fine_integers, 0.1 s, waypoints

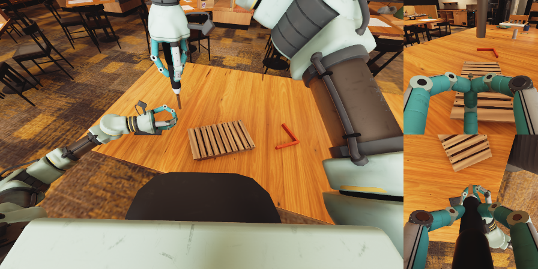R 470 90 386, 0 4 -100, -79 61 3, 22, tips 0 -17 146, 17 10 146, -18 10 147. L 476 112 189, 30 -95 -10, -81 -31 49, 0, tips 0 7 132, 7 -4 132, -6 -4 132. Base. Camera 100 4 598, 58 1 -81, 2 -100 0
47043,8996,38587,-13732,28085,587,2224,0,-1744,14572,1661,956,14638,-1834,973,14652,47601,11247,18916,16553,-6472,10116,0,0,739,13225,707,-420,13234,-641,-382,13187,0,0,0

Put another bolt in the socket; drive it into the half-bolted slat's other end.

47213,11024,38262,-14381,27644,581,770,0,45,13586,-1018,-319,12939,1045,-430,12770,47562,11230,18877,16626,-6439,10084,0,0,456,12972,225,-125,12885,-336,-131,12885,-9,-20,-3
